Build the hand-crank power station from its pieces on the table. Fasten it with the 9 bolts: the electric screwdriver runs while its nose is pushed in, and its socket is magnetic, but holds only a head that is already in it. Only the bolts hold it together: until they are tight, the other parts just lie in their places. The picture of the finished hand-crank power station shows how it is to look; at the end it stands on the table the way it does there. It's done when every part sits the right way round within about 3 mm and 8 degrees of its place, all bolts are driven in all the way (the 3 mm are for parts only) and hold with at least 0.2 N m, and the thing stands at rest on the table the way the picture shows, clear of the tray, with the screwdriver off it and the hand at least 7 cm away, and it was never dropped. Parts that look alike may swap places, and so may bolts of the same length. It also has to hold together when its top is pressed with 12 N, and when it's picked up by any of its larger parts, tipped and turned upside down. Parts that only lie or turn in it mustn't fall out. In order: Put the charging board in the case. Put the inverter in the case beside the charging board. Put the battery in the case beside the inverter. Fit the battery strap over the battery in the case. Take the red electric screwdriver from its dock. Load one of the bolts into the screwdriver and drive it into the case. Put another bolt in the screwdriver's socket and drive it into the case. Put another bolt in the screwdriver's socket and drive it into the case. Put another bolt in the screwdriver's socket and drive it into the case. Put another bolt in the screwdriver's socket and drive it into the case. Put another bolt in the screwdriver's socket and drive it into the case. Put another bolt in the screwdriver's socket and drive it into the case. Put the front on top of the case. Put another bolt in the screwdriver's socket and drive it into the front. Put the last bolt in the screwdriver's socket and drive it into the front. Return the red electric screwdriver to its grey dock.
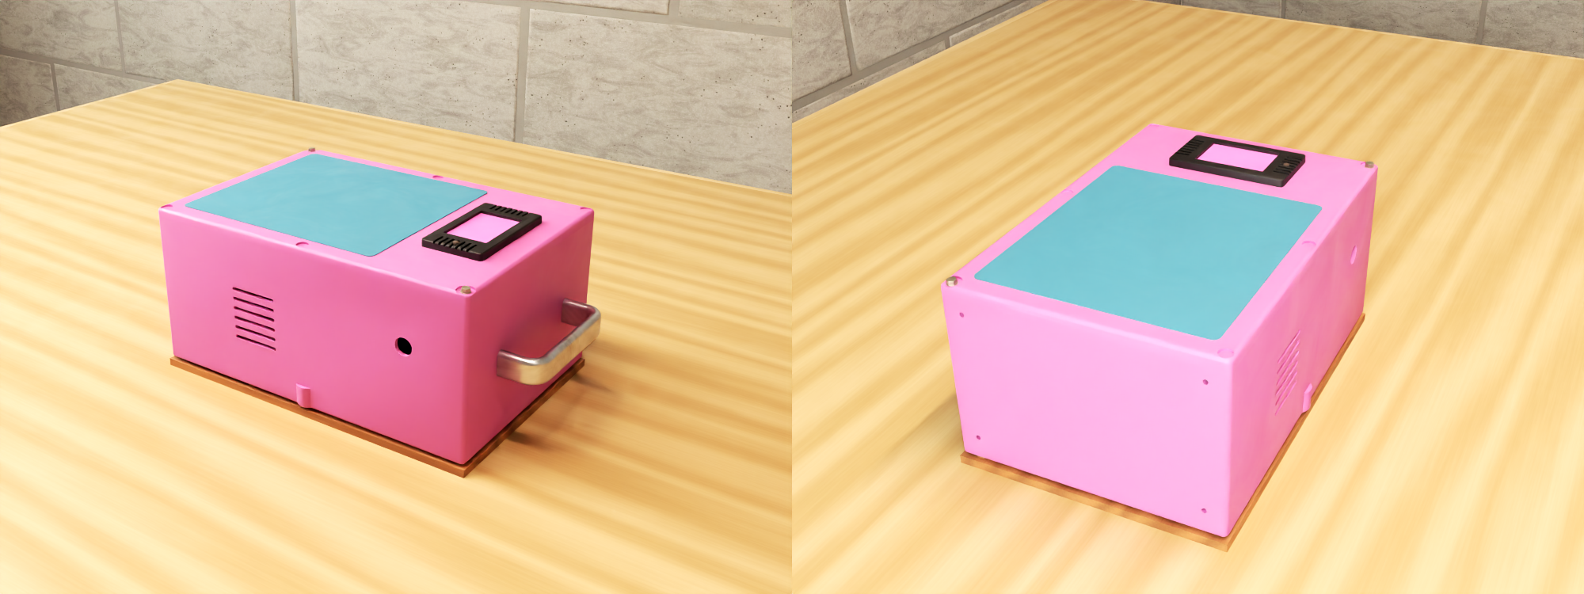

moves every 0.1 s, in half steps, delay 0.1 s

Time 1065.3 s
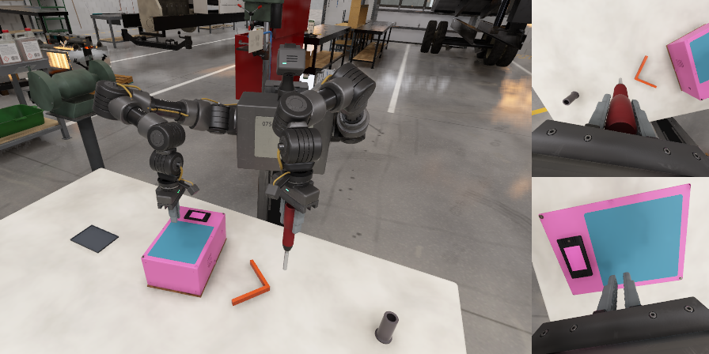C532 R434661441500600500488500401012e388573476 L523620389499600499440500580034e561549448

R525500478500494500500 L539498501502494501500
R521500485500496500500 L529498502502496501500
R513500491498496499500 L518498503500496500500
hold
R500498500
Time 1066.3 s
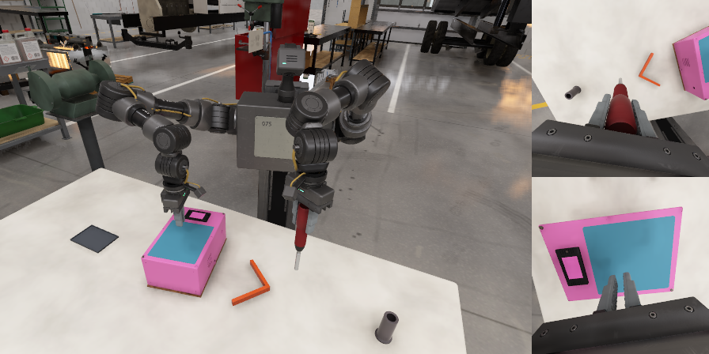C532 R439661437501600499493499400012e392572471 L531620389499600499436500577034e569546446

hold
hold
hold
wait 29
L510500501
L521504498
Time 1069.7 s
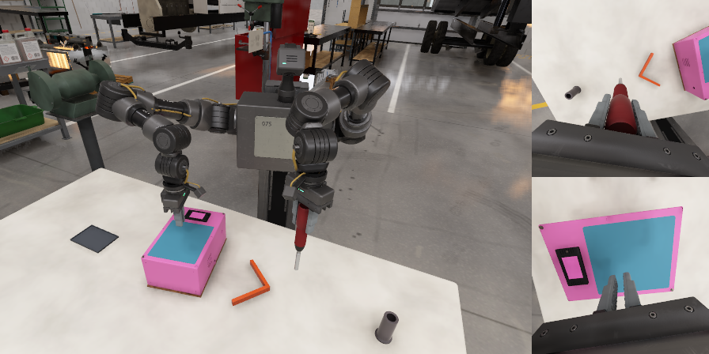C532 R439661437501600499493499400012e392572471 L531620389499600499436500577034e569546446

L544510491
L566516485e553510482
L586522481
L598526477e572522474
L603526475
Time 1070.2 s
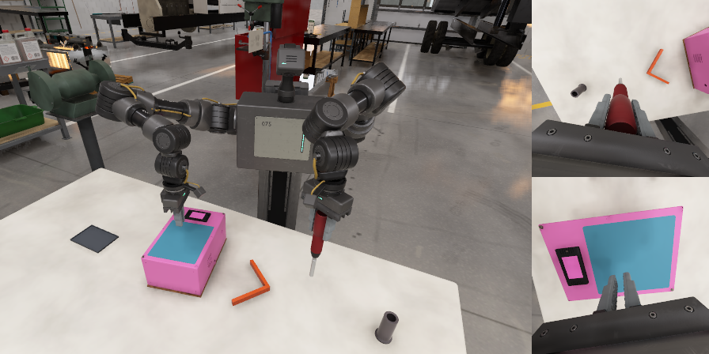C532 R439661437501600499493499400012e392572471 L544624386499600499436500577034e580548443

L603526473502500499500
L603522475e560518486
L600524478
L601526480
L600526478
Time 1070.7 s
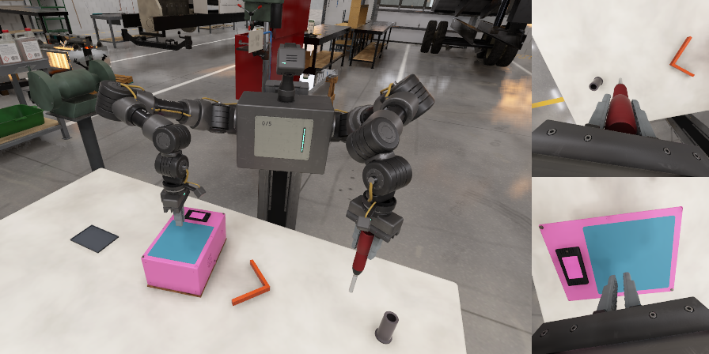C532 R439661437501600499493499400012e392572471 L570631379499600500436499577034e597553439

L596524477e546532490
R500498500 L591526480
L575528484
L553524488
L529518494
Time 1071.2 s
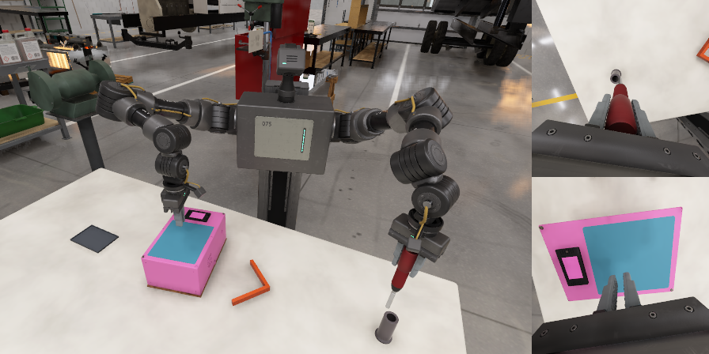C532 R439661437501600499493499400012e392572471 L595639373499600500436499577034e609560437

L511512499
L502506501
hold
L499498502
hold
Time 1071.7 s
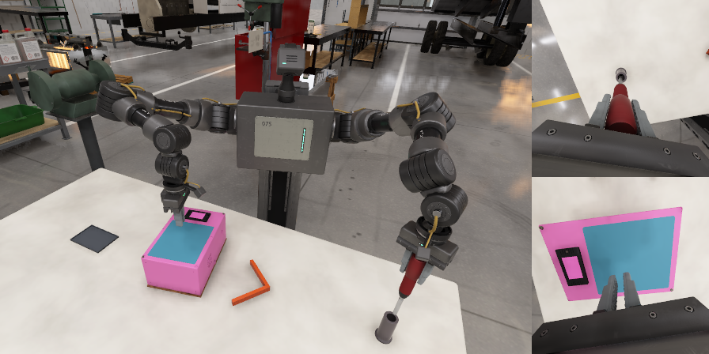C532 R439661437501600499493499400012e392572471 L598642372499600500436500577034e611563436

hold
hold
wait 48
L499504502
L499514502
L499528502e511528489
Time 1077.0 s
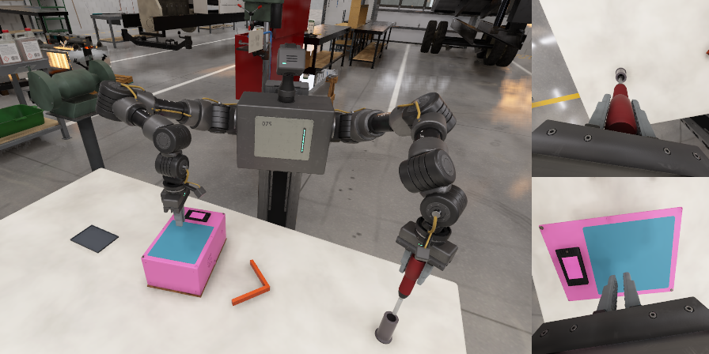C532 R439661437501600499493499400012e392572471 L598643373499600500436500577034e612563436

L499538502
L498550501
L496554499
L498554501
L499552504
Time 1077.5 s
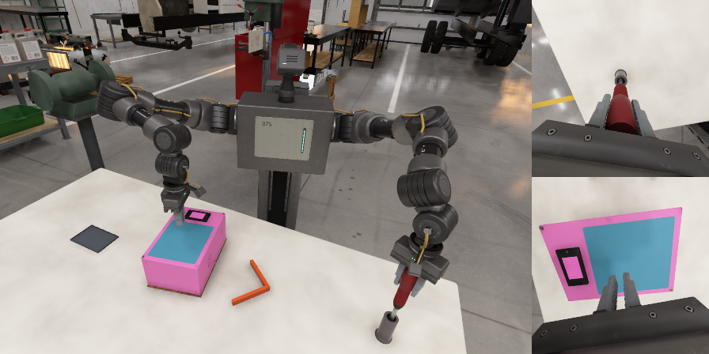C532 R439661437501600499493499400012e392572471 L598656373499600500436500577034e615570433

L499546502e510538488
L500536500
L500528500
L498520499
L498512501
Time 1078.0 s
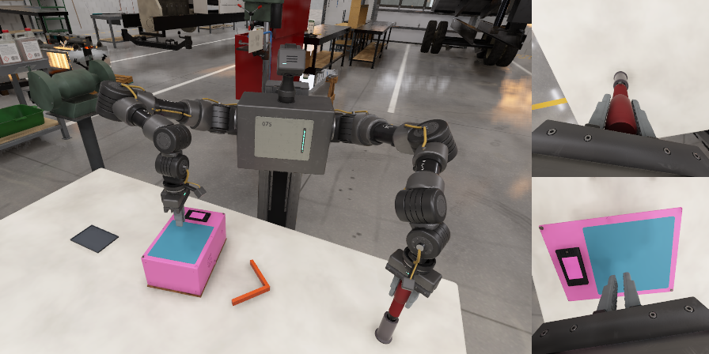C532 R440661437501600499493499400012e392572471 L598666373499600500436499577034e617579431

L498508501
L499508502
L499506502
hold
L498498499
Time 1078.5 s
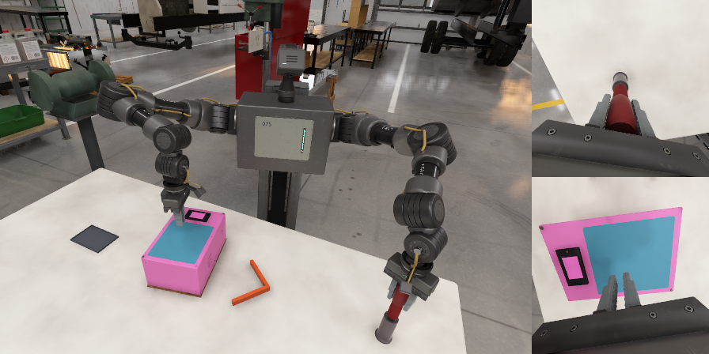C532 R439661437501600499493499400012e392572471 L598669373499600500436500577034e617580430

hold
hold
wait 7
L500500500500500500520
hold
hold
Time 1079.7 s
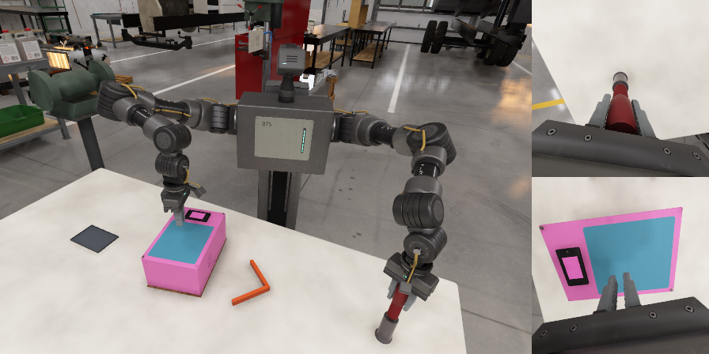C532 R439661437501600499493499400012e392572471 L598669373500600500436500577036e617581430

hold
hold
hold
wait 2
L498496499
L498484499
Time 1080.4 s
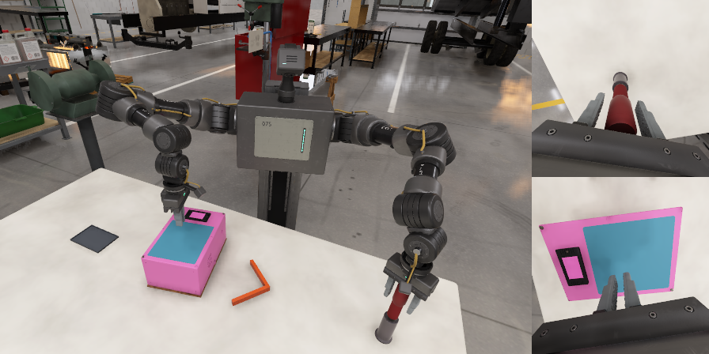C532 R439661437501600499493499400012e392572471 L598669373500600500436500577054e617581430

L500468500
L502448501
L499434502
L498428501
L498430501
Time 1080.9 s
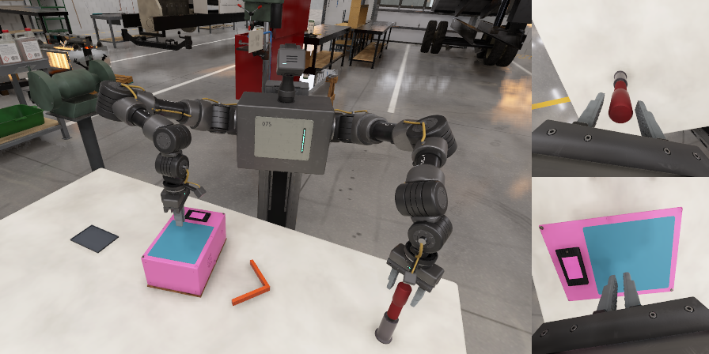C532 R439661437501600499493499400012e392572471 L597659373500600500436500577054e616575432

L500434500
L500440500
L499456502
L499474502
hold
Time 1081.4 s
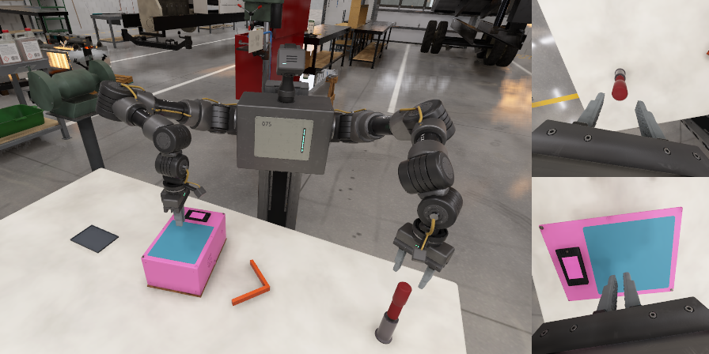C532 R439661437501600499493499400012e392572471 L597643373500600500436500577054e612566434

L502496501
hold
L500500500
hold
hold
hold
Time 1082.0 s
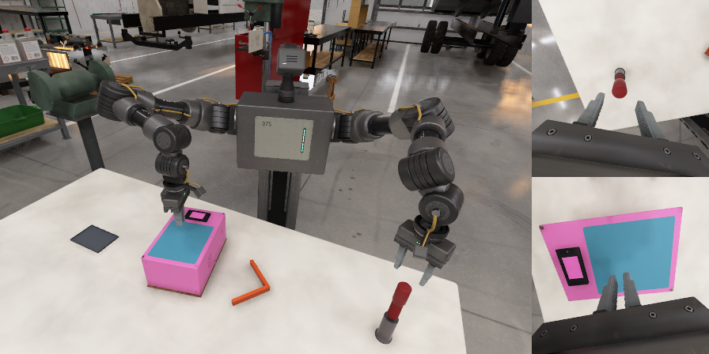C532 R439661437501600499493499400012e392572471 L597642373500600500436500577054e611565435

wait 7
R499494502
R499484502
R500468500
R502452501
R502444501e507458519
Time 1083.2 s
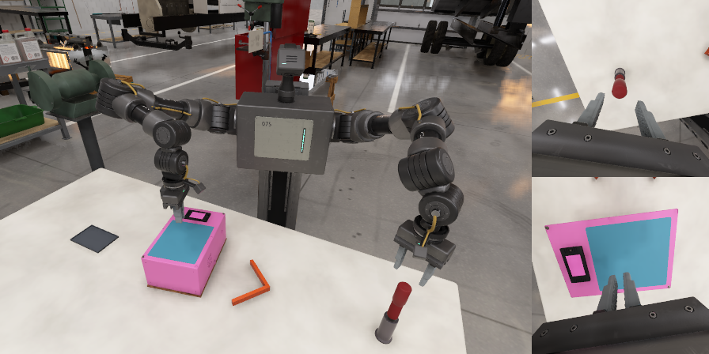C532 R439657437501600499493499400012e392570472 L597642373500600500436500577054e611565435

R502444501e513448522
R500458500
R500476500
R500490500
hold
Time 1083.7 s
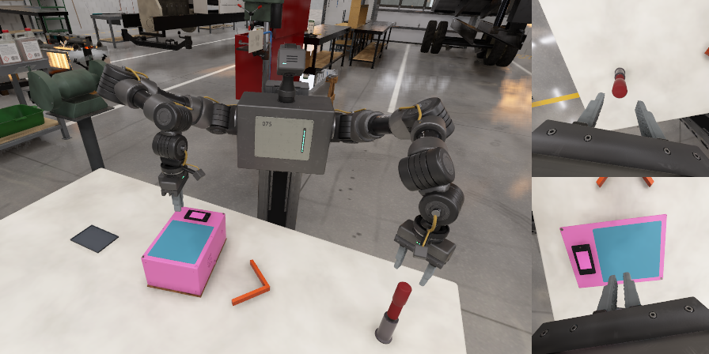C532 R440646437501600499493499400012e394561476 L597642373500600500436500577054e611565435

hold
hold
hold
hold
hold
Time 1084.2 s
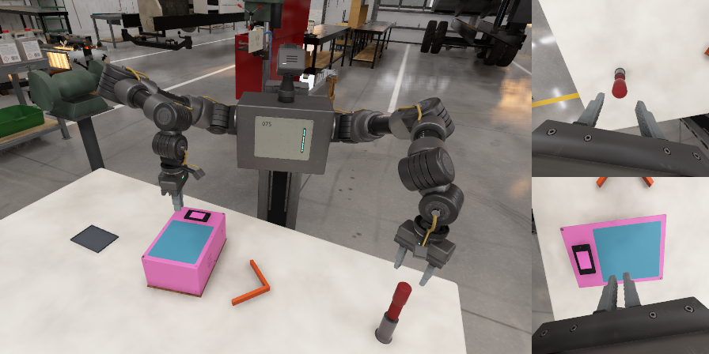C532 R440646437501600499493499400012e394561476 L597642373500600500436500577054e611565435

hold
hold
hold
hold
hold
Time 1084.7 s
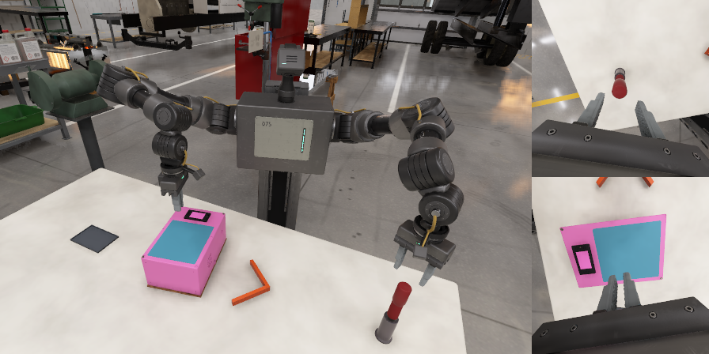C532 R440646437501600499493499400012e394561476 L597642373500600500436500577054e611565435

done
